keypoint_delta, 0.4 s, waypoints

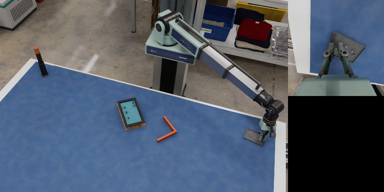R 695 1363 899, -1 99 -16, -100 0 4, 11. Base. Camera 1390, 1 75 66, 100 -1 0

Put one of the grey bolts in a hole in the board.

R500509500499501501499501501 B500500500
